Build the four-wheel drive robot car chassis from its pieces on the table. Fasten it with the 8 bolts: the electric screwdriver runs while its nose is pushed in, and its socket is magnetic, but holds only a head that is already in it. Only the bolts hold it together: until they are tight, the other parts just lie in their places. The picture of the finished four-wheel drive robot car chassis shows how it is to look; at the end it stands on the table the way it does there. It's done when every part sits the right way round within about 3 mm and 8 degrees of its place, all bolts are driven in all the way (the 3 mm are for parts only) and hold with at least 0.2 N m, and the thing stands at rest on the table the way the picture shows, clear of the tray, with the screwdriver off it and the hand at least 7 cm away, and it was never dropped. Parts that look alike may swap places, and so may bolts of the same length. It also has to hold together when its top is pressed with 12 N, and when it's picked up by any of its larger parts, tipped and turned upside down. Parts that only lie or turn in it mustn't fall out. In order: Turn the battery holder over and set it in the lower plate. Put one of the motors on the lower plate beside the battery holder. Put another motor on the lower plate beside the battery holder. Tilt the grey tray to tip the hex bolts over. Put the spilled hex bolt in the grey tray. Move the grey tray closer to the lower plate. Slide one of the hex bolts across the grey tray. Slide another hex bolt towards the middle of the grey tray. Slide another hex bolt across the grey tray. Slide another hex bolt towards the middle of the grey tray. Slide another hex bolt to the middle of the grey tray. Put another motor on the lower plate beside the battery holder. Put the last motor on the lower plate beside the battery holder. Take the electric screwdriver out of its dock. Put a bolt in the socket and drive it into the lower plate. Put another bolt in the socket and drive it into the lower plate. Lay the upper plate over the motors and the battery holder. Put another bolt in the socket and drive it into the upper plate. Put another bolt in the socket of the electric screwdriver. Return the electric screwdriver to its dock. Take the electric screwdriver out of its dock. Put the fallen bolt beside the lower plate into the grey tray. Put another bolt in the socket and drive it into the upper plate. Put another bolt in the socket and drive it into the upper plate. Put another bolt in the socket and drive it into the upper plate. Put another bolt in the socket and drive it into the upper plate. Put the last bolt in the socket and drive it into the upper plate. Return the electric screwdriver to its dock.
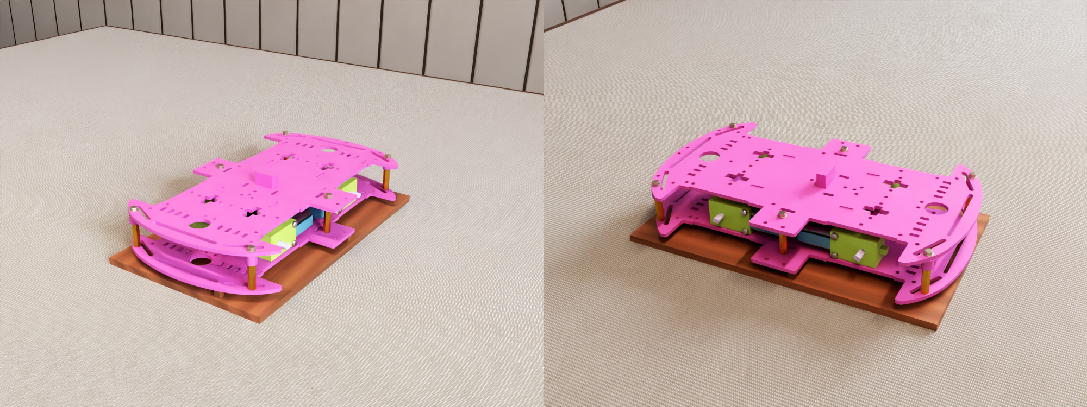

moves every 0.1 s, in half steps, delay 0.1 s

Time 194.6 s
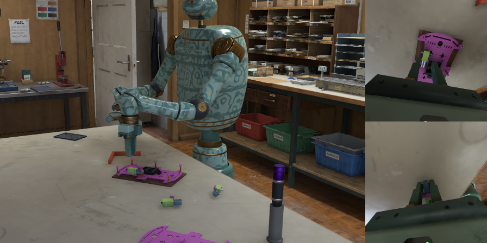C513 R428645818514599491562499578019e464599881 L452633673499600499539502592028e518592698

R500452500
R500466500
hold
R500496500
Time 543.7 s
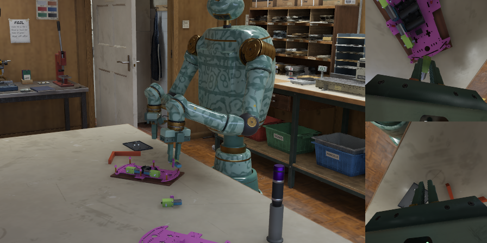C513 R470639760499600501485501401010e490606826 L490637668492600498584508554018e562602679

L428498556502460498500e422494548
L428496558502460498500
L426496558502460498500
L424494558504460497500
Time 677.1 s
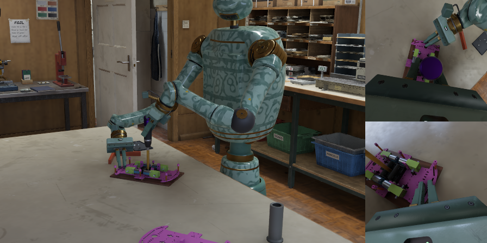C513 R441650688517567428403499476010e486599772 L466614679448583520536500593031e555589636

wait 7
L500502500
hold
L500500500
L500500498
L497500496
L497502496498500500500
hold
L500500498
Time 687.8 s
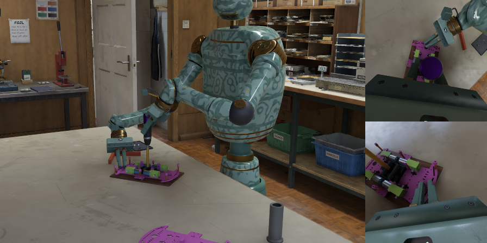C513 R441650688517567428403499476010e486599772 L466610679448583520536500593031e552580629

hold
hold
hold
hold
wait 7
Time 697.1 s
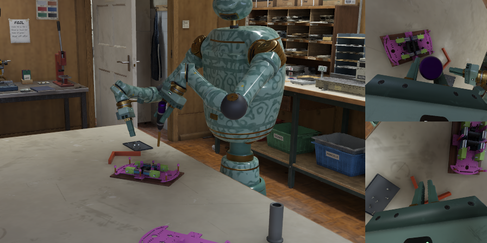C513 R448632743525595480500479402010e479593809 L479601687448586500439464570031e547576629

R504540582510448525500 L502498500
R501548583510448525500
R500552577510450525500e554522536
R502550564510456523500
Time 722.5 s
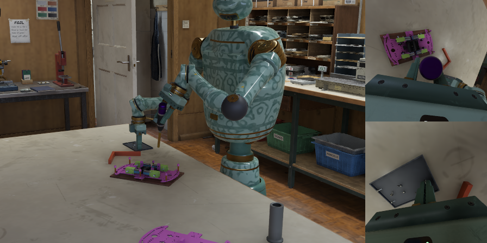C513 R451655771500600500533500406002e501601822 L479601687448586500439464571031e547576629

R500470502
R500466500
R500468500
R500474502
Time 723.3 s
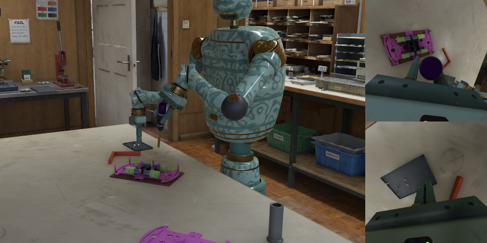C513 R451646771499600500533500406003e498599825 L479601687448586500439464571031e547576629

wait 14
R502500502500500500490
R508498487497510494500e500506488 L502500500
R517496465491524483500 L504502497500498500500
R526496447486536476500 L504502497
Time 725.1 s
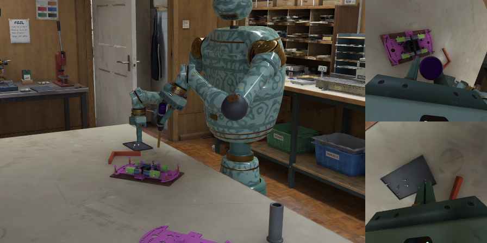C513 R453645767505600497525496403002e497599822 L480601687449586499439464570031e547576629

R533496436483542470500
R534494432483544468500e495512466
R534494430481546469500
R534494428481546469500
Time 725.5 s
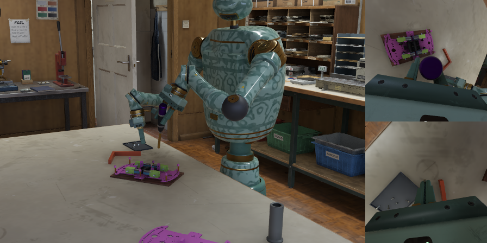C513 R460644752524595479488481402002e496602815 L480602687449586499439464570031e547576629

R531494426481546469500e516518469
R529494427481546469500 L500498500
R531494426481548469500
R529494427481548469500e539524466
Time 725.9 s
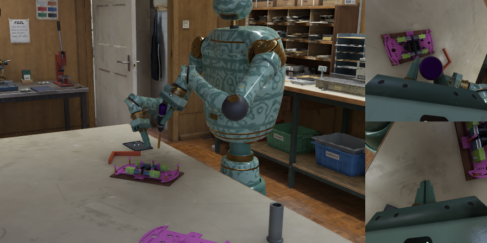C513 R466643738534584459454477414002e500606809 L480602687449586499439464570031e548576629

R530494429481546469500
R527492427483546470500
R525490427483546470500e559522461
R524488430481546470500
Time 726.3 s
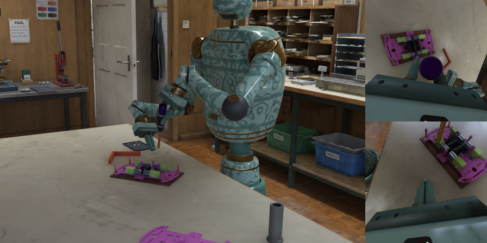C513 R472642719533567433419484444002e511611800 L480602687449586499439464570031e548576629

R524490432481546470500
R521492440484540474500
R515494455489532479500e555508465
R508496474494520489500
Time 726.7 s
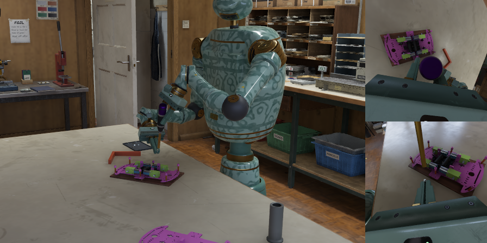C513 R477640706523552418404497472002e524614792 L480602687449586499439464570031e548576629

R502498490497508496500
hold
hold
R502500502
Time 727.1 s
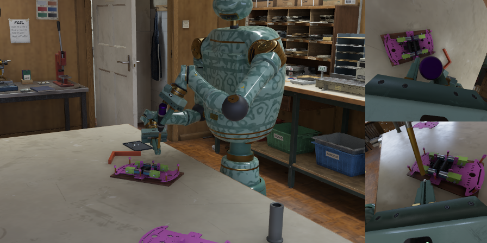C513 R477640705521550416403499475002e526614790 L480602687449586499439464570031e547576629

hold
hold
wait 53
L500500502
L501506506
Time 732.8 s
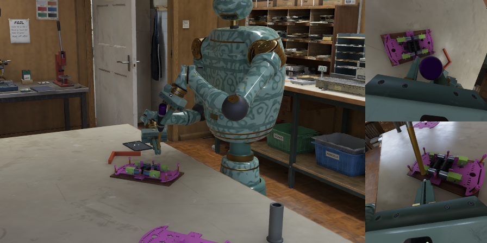C513 R477640705521551416403499475002e526614791 L480602687449586499439464570031e547576629

L501510508
L501508506
R500498500 L501506504
L501506504
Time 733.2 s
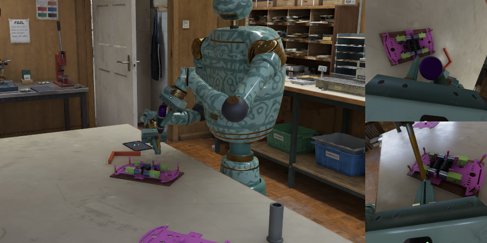C513 R477640705521551416403499475002e526614791 L479604688449586499438464570031e548578630

L501504504
L501502504
hold
L500502500
hold
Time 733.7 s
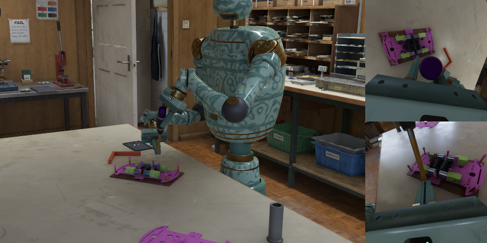C513 R477640705521551416403499475002e526614791 L479605688449586499439464570031e548578631

hold
L502500502
hold
L503500504
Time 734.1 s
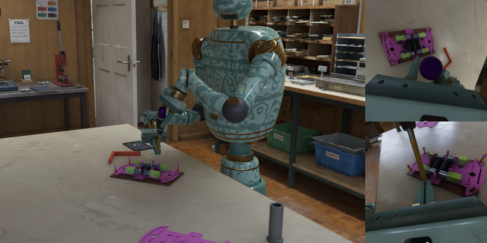C513 R477640705521551417403499475002e526614791 L479605688448586499439464570031e548578631

L501500506
L499500506
L497500505
L498502502
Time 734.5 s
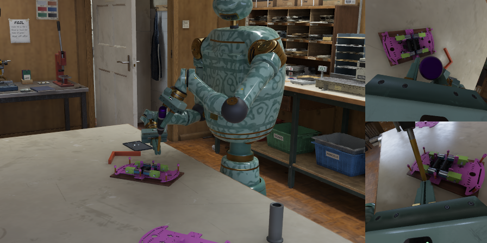C513 R477640705521551417403499475002e526614791 L479605689449586499438464570031e547578631

L500504500
L500506502
L501506504
L499506504
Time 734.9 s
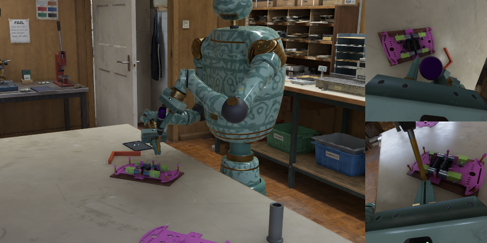C513 R477640705521551417403499475002e526614791 L479606689449586499439464570031e548579631

L499508504
L499508504
L501506504
hold
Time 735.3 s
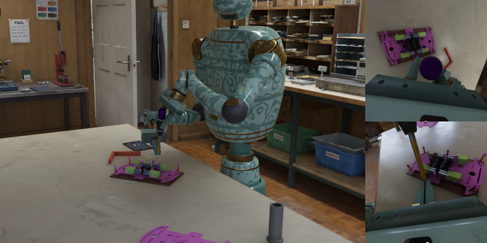C513 R477640705521551417403499475003e526614791 L479607689449586499438464570031e548579632

L501504504
hold
L500504502
hold
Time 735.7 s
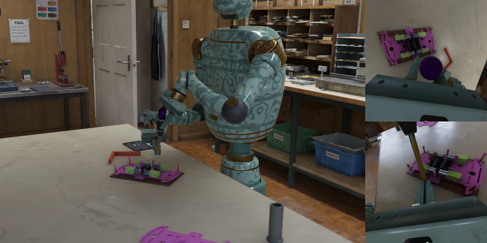C513 R477641705521552417403499475003e526614791 L479607689449586499438464570031e548579632

hold
hold
hold
hold
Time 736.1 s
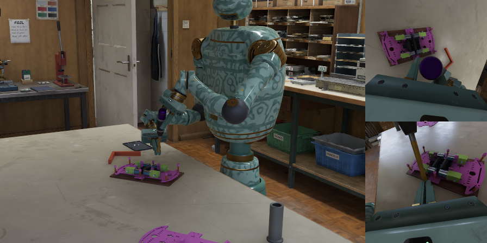C513 R477640705520552417403499475003e526614791 L479607689449586499438464570031e548579632

hold
R501494496498500500510
L500500502
L503496504
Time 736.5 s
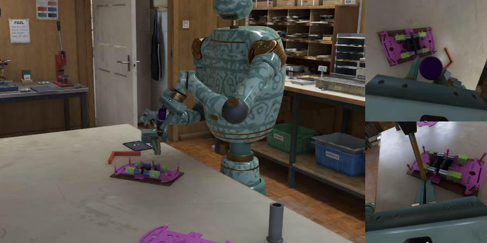C513 R477640705520551417403498475012e526614791 L479608689449586499438464570031e548580632

L502490498
L500490498
L500492498
hold
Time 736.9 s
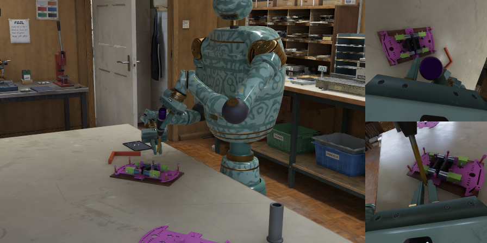C513 R477640705521551416403498475012e526614791 L479606689449586499439464570031e548579631

hold
hold
hold
hold
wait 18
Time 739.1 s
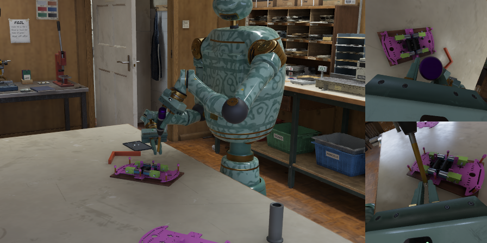C513 R477640705521551416403498475012e526614791 L479606689449586499439464570031e548579631

hold
hold
hold
hold
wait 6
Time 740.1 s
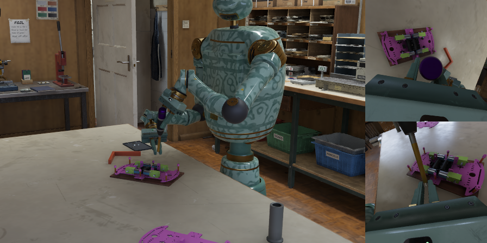C513 R477640705521551416403498475012e526614791 L479606689449586499439464570031e548579631

hold
hold
hold
hold
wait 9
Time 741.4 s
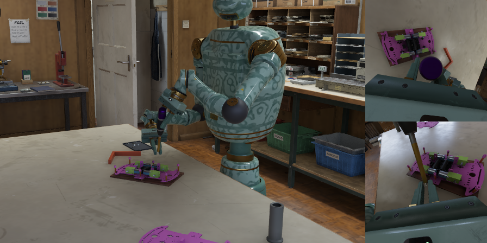C513 R477640705521551416403498475012e526614791 L479606689449586499439464570031e548579631

hold
hold
hold
hold
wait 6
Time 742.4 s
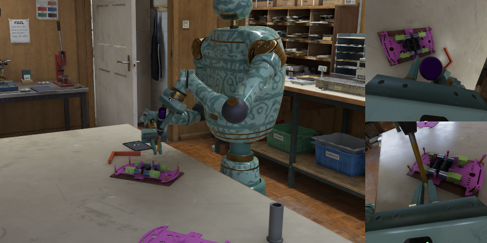C513 R477640705521551416403498475012e526614791 L479606689449586499439464570031e548579631

hold
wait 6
R499494508 L500492498500502500500
R493482521500498500500 L499480492498506500500
R485468519505494503503 L492476489492516503500
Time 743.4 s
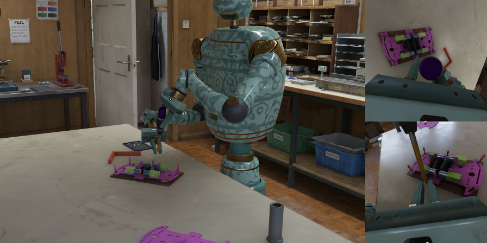C513 R476638707521551417403498475012e525614793 L479604688449586500440464572031e548578630

R474454500513490506500 L478486489486532504500
R463446481520484509496e414488483 L468494491483544507500
R453446471524478512500 L466498491481550507500
R446456464527476516500 L466498491479552507500
